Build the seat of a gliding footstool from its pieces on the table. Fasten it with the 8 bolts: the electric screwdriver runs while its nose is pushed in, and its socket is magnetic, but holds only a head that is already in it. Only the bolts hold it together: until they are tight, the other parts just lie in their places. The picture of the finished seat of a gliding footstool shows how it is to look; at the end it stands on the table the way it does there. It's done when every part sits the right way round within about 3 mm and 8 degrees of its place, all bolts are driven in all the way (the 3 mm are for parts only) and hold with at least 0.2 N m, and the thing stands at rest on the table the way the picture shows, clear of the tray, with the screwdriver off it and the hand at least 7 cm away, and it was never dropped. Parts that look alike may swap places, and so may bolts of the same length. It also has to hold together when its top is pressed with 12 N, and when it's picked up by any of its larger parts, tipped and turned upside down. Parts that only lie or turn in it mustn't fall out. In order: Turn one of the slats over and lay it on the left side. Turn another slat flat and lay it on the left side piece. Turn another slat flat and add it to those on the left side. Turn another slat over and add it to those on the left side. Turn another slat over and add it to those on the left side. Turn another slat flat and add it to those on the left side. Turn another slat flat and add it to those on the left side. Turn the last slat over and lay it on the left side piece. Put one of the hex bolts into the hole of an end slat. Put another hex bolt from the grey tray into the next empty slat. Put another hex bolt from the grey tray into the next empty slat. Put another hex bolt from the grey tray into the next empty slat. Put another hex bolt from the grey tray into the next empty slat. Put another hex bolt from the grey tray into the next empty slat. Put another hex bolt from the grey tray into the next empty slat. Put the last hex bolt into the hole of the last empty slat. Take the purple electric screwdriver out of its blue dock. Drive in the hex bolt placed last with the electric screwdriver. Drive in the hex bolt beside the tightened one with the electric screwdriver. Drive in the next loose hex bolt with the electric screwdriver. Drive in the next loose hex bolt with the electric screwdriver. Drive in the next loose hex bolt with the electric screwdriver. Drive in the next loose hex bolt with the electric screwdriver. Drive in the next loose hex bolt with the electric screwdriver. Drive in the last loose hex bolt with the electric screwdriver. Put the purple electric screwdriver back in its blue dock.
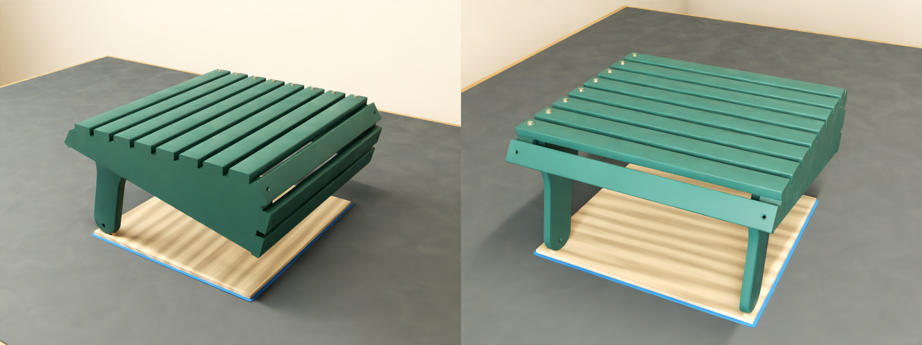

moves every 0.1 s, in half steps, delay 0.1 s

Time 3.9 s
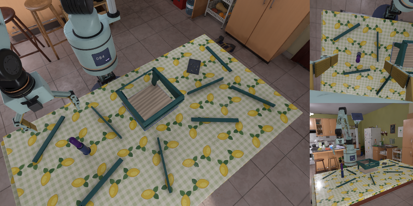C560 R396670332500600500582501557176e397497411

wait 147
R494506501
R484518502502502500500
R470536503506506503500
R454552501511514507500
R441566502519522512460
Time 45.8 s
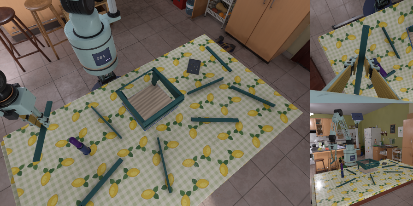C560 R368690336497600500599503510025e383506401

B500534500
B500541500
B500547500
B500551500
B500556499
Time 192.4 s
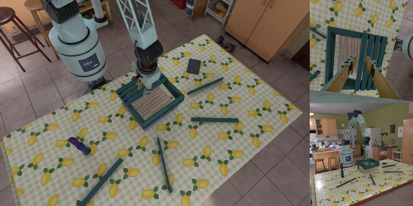C560 R486702387487598512438482577038e457513412

R454498405487496511510
R452500400482494514500
R454498403480494516500
R456500399478492516500
R452504398476492518500
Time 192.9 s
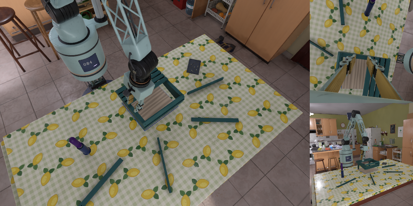C560 R474701361478597500436485576048e452515403

R454508401476492518500
R454508403474492517500
R452504398474490515500
R452500400474490515500
R452500400476490516500
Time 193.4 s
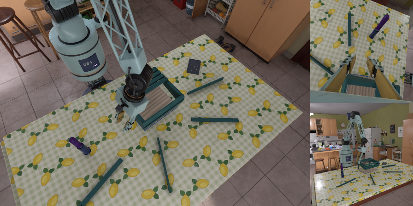C560 R462702336468593483433490574048e452520396

R454502401474490515500
R454508403474490515500
R456514405474490515500
R456520405474490513500
R455530409476490514500
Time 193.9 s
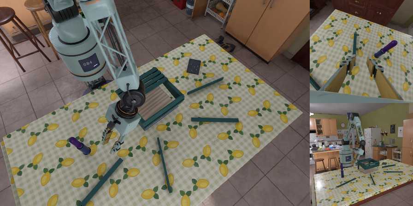C560 R448705307458583463428495569048e450530383

R457542411476490514500
R460556419474490513500
R465570432474488513500
R474584445477488512500
R480596458481490508500
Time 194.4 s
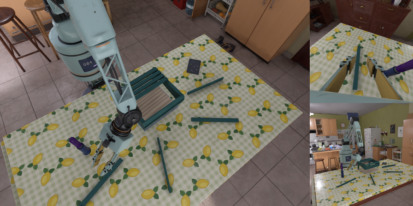C560 R437722286453570446423498564048e453551367

R485592468485492506500
R490580477
R495562485494496501500
R497544494
R500528498
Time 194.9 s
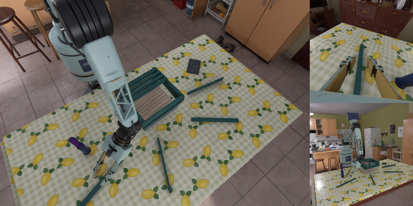C560 R434741280453565440422500562048e457572357

hold
hold
hold
hold
hold
hold
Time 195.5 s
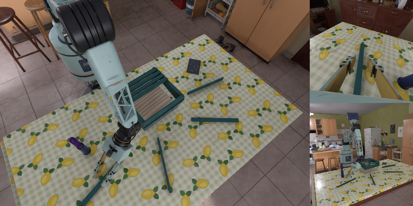C560 R434742280453565440421501561048e458573356

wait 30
R500508500
R502524500
R502536498
R502542498
R502538500
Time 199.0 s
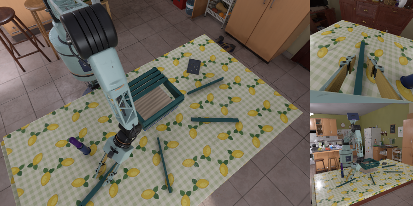C560 R435749280453565440421500562048e459579354

R500528502
R500516500
R500508500
hold
hold
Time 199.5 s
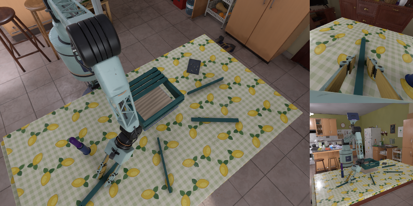C560 R435753280453564440421500562048e460583353

R500500500500500500460
R500500500500500500460
R500500500500500500460
R500500500500500500462
hold
hold
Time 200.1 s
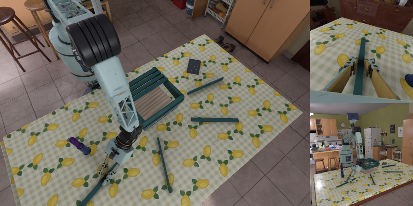C560 R435753280453564440421501562025e460583353

hold
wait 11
R500494500
R500478500
R502458500504500496500
R502436500511504491500
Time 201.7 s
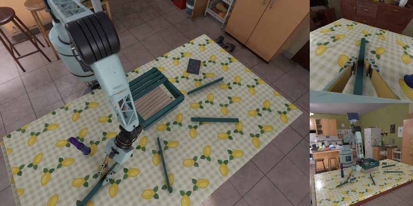C560 R435750280454565439421501561025e460581354

R502426502518510486500
R508432505524514482500
R512440503526514479500
R514448503527514477500
R512452503525512476500
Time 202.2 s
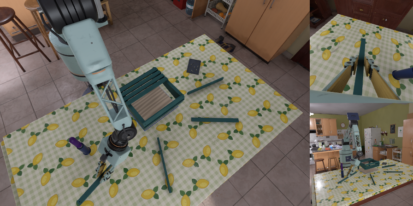C560 R437732281460582458428500569025e446555360

R512458503523510476500
R512460503521510476500
R512462505521512476500
R512462505521512476500
R515464508519510476500
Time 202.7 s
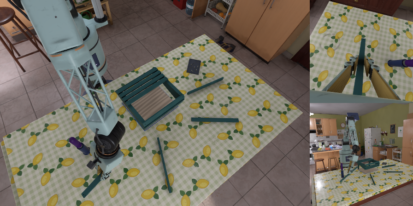C560 R440721283475594478436500577025e434543361

R517464508519510474500
R521466512521512472500
R524468517521514470500
R530470519521514468500
R536476522522514464500
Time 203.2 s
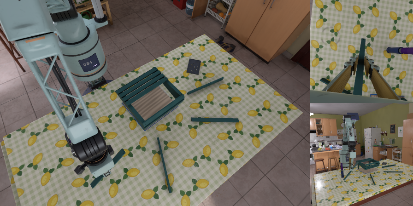C560 R447712287496600496445501584025e423537362

R540480524524514460500
R543484529524516458500
R547490533523518454500
R553494536523518450500
R554500538522518448500
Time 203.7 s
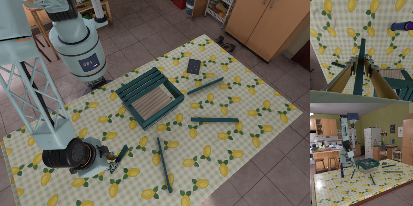C560 R459708296531594514458500591025e412538357

R556508540520518448500
R558512544520520446500
R559514546518520444500
R559518546516520445500
R544530537511516457500
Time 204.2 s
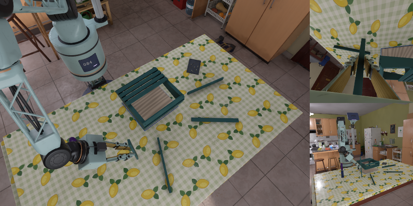C560 R475711308571568518475500597025e404549347

R523542527507510471500
R495538512503504488500
R470526497500502504500
R453514489496500518500
R447512488495500526500
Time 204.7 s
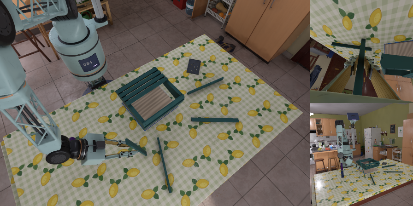C560 R472719310577562515480501598025e400558342

R443518488494500534500
R439524488492500537500
R441532486492500541500
R443538486492500541500
R449544489491500543500
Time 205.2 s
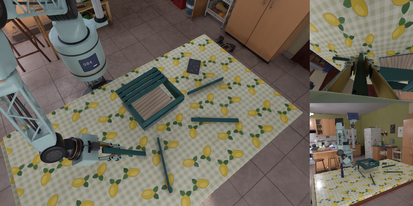C560 R456726306556582511480500598026e400550346

R453550491489500543500
R461554492489500543500
R467558492491500543500
R476556496492500541500
R486552497490500537500
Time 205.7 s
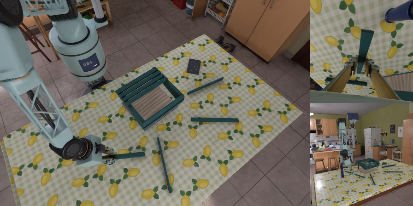C560 R446741304526597506479500598026e412552348

R494546499491500531500
R500542500493500525500
R500534500496500522500
R500530498496500520500
R502526500494500515500
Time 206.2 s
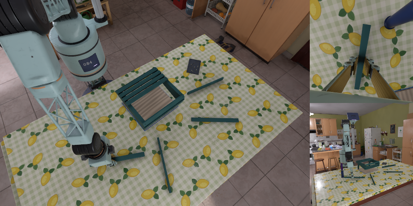C560 R444751304506600502479500598026e423558347

R504520500495500512516
R502512502497500510500
hold
hold
hold
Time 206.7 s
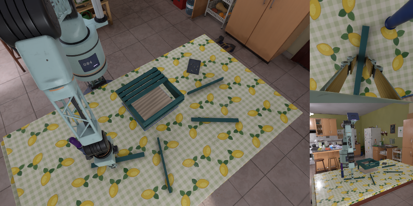C560 R445754304501600500479501598042e428560348

hold
hold
hold
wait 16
R502498498
R506494499
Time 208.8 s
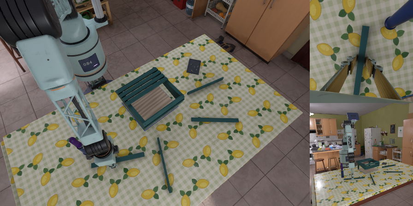C560 R445754304500600499479501598042e428560348

R506494501
R504496500
hold
R500500500500500500460
R500500500500500500460
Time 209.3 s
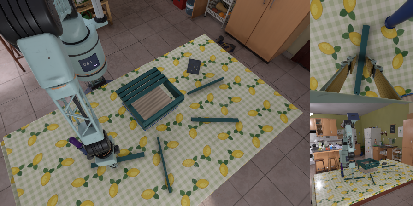C560 R446753304500600499479501598042e428560349

R500500500500500500460
R500500500500500500460
hold
hold
hold
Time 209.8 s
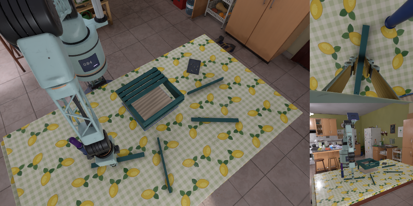C560 R446753304500600499479501598025e429560349

hold
R500500500
hold
hold
hold
hold
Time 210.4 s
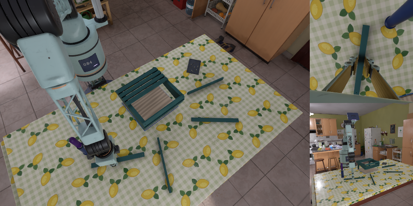C560 R446753304500600499479501598025e429560349

hold
hold
hold
hold
hold
hold
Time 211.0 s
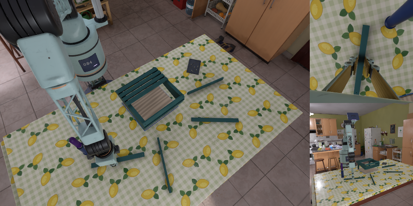C560 R446753304500600499479501598025e429560349

hold
hold
hold
hold
hold
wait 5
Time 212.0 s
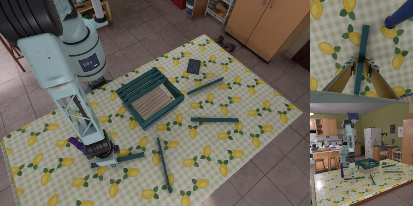C560 R446753304500600499479501598025e429560349

hold
hold
R500490500
R500472502
R502448504
R506428505502498500500
